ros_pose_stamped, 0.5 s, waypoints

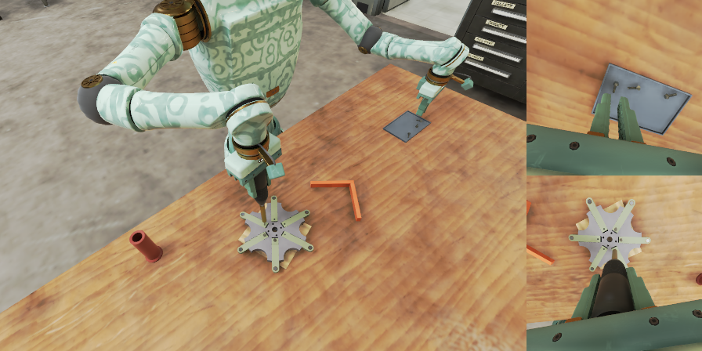R 499 -329 213, 4 1 -100, 10 -100 0, 35. L 530 373 50, -1 0 -100, 11 -99 0, 12. Base. Camera 807 -522 712, -51 34 -79, 63 77 -7
right_pose: {position: {x: 0.4992, y: -0.3290, z: 0.2134}, orientation: {x: -0.999, y: -0.048, z: -0.018, w: 0.002}}
right_gripper: {position: 0.0350}
left_pose: {position: {x: 0.5303, y: 0.3729, z: 0.0498}, orientation: {x: 0.998, y: 0.055, z: -0.006, w: 0.002}}
left_gripper: {position: 0.0120}
base: {forward: 0.0000, left: 0.0000, turn_left: 0.000}

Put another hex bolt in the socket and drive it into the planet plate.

right_pose: {position: {x: 0.4990, y: -0.3290, z: 0.2147}, orientation: {x: -0.999, y: -0.048, z: -0.018, w: 0.002}}
right_gripper: {position: 0.0252}
left_pose: {position: {x: 0.5299, y: 0.3733, z: 0.0355}, orientation: {x: 0.999, y: 0.050, z: -0.002, w: 0.002}}
